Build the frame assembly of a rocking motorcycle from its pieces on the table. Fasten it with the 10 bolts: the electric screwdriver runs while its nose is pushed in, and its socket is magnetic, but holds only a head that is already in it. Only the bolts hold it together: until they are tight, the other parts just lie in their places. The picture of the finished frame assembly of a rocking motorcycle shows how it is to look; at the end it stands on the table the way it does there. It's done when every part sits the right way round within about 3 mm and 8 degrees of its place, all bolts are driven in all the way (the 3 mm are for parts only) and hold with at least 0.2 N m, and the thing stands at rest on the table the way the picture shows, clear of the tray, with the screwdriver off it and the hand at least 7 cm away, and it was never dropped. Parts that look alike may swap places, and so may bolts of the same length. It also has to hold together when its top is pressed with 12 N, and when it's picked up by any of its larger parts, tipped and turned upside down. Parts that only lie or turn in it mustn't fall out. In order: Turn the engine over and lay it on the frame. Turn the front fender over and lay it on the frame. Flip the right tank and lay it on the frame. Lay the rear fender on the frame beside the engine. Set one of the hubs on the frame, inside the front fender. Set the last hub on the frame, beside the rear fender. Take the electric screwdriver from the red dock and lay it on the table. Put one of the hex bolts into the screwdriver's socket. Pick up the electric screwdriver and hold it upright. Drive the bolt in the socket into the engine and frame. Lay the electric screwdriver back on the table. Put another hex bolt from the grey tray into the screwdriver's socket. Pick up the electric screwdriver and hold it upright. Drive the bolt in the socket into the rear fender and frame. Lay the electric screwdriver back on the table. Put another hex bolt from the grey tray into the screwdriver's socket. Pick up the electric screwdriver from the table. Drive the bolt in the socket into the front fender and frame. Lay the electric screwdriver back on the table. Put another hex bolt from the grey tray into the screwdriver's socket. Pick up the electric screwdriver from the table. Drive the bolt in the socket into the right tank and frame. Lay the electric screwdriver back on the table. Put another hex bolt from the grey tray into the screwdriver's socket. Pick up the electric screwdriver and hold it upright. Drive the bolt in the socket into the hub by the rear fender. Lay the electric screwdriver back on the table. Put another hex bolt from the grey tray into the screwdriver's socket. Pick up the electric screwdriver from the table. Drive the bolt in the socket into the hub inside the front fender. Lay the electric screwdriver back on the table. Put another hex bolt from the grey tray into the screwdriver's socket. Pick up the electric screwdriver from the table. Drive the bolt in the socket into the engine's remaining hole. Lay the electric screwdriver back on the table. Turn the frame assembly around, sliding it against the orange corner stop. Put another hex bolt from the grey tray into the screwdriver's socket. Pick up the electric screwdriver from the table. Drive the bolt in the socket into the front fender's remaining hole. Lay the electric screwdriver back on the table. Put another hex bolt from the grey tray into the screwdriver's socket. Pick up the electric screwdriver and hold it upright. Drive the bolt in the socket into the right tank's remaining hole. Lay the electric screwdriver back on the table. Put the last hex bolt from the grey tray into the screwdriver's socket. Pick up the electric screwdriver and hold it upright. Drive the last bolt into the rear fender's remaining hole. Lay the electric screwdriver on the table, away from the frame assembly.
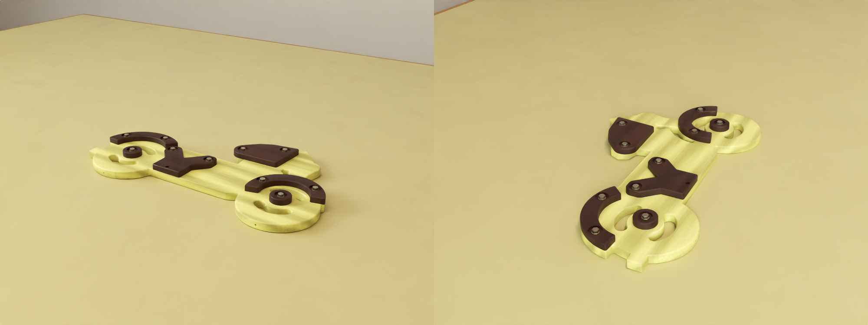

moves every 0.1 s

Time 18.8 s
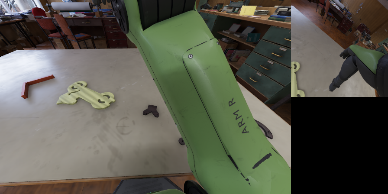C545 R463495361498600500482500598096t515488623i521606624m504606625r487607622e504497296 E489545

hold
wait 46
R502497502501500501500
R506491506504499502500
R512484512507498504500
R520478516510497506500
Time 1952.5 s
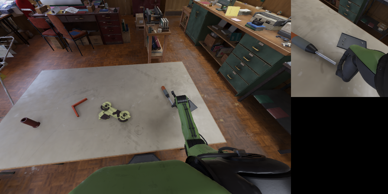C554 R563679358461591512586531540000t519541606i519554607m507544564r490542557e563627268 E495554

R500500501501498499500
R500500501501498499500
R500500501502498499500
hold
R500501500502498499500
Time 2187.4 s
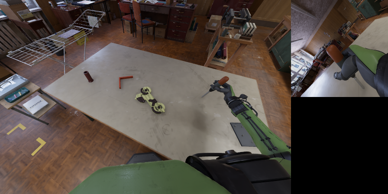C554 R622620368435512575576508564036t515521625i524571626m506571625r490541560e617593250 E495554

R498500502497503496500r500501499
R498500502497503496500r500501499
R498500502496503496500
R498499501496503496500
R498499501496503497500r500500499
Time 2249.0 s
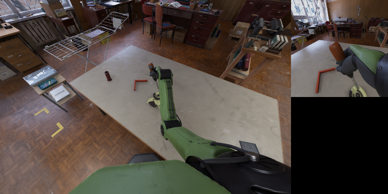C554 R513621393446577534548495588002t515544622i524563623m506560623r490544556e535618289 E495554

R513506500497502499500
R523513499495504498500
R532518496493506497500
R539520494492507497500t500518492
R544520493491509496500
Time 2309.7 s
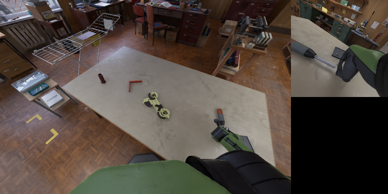C554 R639671291524596516595480478000t518541606i519554607m507545564r490542557e614595225 E495554

R500512500502502503500
R500506505
hold
hold
hold
hold
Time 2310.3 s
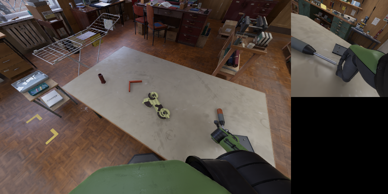C554 R639674291521596518596483476000t518541606i519554607m507545564r490542557e612597225 E495554

hold
hold
hold
hold
Rt500503498
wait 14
Ri500497499
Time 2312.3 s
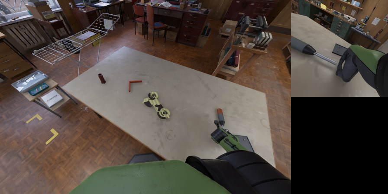C554 R638674291521596518596483476000t518541606i519554607m507545564r490542557e612597225 E495554

hold
hold
hold
hold
hold
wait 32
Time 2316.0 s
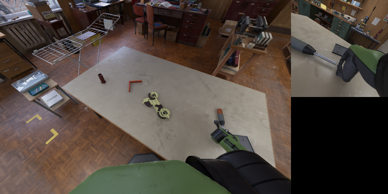C554 R638674291521596518596483476000t518541606i519553607m507545564r490542557e612597225 E495554

R498494503499499499500
R496487507499497498500
R492484515499495499500
R488485520498493500500
R486487522499493501500
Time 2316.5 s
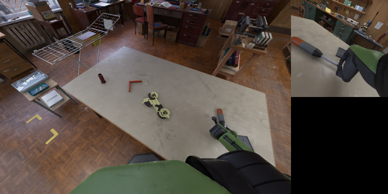C554 R635667298521596517597482484000t518541606i519553607m507545564r490542557e613597227 E495554

R487489519499493501500
R491493512
hold
hold
hold
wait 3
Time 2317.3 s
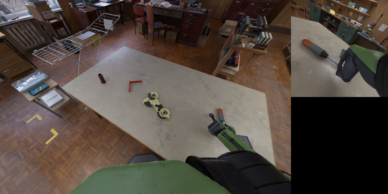C554 R632665302519597518598482488000t518541606i519553607m507545564r490542557e613598229 E495554

R500500498 B500500493
R504502492501501499500 B500500478
R510504480501504498500 B500500459
R514505470501506497500 B500500445
R513505469501506497500 B500500438
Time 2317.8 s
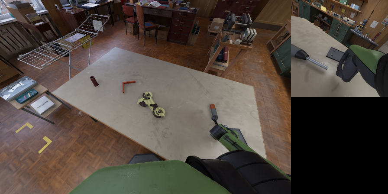C554 R635667294523596517597480484000t518541606i519553607m507545564r490542557e615594226 E495554

R509503478501504498500 B500500440
R503501493500502499500 B500500451
R496498510499499500500t500503498 B500500469
R489496525499496502500 B500500488
R485494532499494503500i501497498
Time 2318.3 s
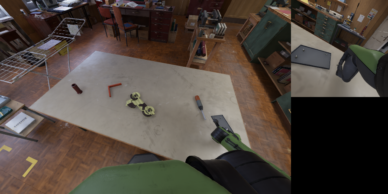C554 R636667294523596518596480483000t518541606i519553607m507545564r490542557e615594226 E495554

R486495528499494503500
R492496517499496502500
R496498507500498501500
hold
hold
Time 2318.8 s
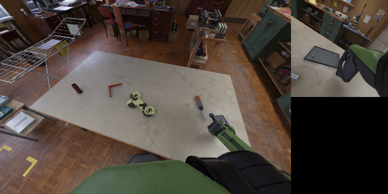C554 R631665302519597518598483489000t518541606i520553607m507545564r490542557e613598229 E495554

hold
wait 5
R498500502
R493501509500497502500
R486503518501495504500
R479504527502492506500
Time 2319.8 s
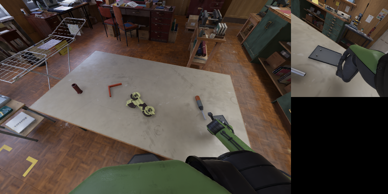C554 R629666306516597519599486492000t518541606i520553607m507545564r490542557e611600230 E495554

R475507532502491508500
R477514529502493508500
R482519524503496508500
R489516519502499506500
R494510515501500503500
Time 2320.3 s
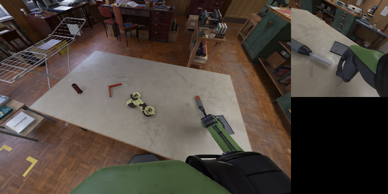C554 R618673319501597523600499502000t518541606i520553607m507545564r490542557e602611236 E495554

R498504508
hold
hold
R500500500500500500500
hold
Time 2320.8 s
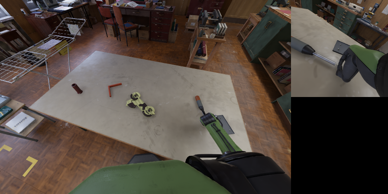C554 R618674321500597523600500502000t518541606i520553607m507545564r490542557e601612237 E495554

hold
hold
hold
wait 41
Rt501503498i500498499
hold
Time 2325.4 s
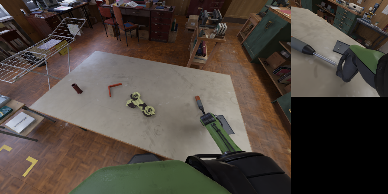C554 R618674321500597523600500502000t518541606i519553607m507545564r490542557e601613237 E495554

hold
hold
hold
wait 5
R500500502
R500499503
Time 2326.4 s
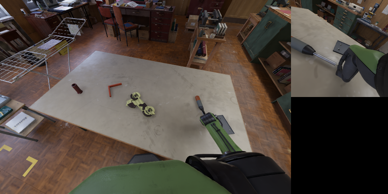C554 R618674322500597523600500502000t518541606i519553607m507545564r490542557e600613238 E495554

R499499504
hold
R500500502
hold
R500499502
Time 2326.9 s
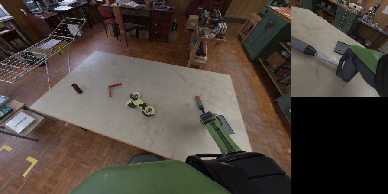C554 R618674323499597523600500502000t518541606i519553607m507545564r490542557e600613239 E495554

R499499502
hold
hold
hold
hold
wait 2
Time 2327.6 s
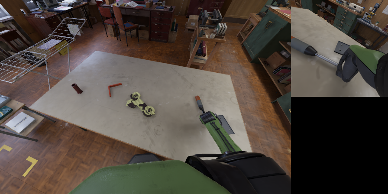C554 R617673323499597523600500502000t519541606i519554607m507545564r490542557e600613239 E495554

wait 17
Rt500503498
hold
hold
hold
hold
hold
hold
hold
hold
hold
hold
hold
hold
Ri500497498
hold
hold
hold
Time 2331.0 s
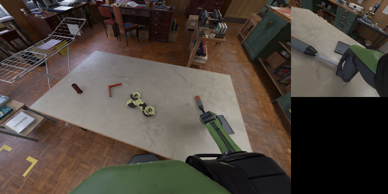C554 R618673323499597523600500502000t518541606i519553607m507545564r490542557e600613239 E495554

R499499499
R499499498499500500500
R500499497
R500499496498501499500
R500499496
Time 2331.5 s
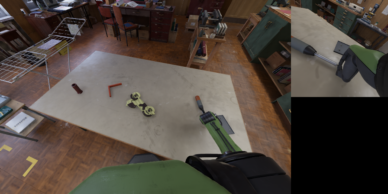C554 R618673322500598522600500501000t518540606i519553607m507545564r490542557e600613239 E495554

R499500498499500500500
hold
R500500499
hold
hold
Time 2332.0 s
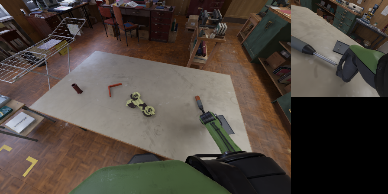C554 R618673321500598521600500501000t518541605i519553607m507545564r490542557e600613239 E495554

hold
hold
Rt500502499i500499499
Rt500501500i500499500
Rt500498500i500501500
Rt500497500i500503500
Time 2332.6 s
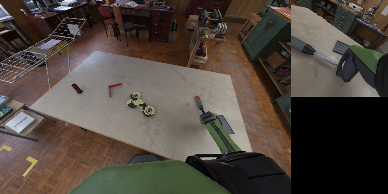C554 R618673321500598521600500501000t518540605i519554607m507545564r490542557e600613239 E495554

Rt500492500i499508500m500498503r500499504
Rt500493501i499507501m500499504r500499505
Rt499495501i499505501m500500506r500499505
Rm500500506r500499505
R500497500m500500506r500499504
